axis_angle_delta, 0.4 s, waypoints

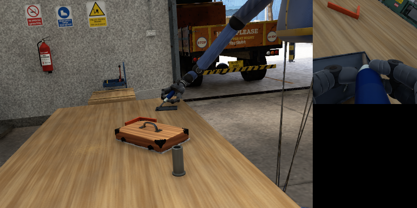R 785 -534 814, 59 67 -45, 80 -48 36, 16, tips 0 -20 157, 15 15 159, -15 22 159. Base. Camera 542 1303 1222, 16 -96 -23, -99 -15 -8

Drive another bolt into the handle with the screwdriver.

position: 0.0 0.0 0.0; rotation: 0.48 0.71 -0.52 4.8; gripper: 0.2; thumb: 0.0 1.2 -0.6; index: 0.0 -0.4 -0.1; middle: 0.0 -1.8 -1.0
base: 0.0 0.0 0.0
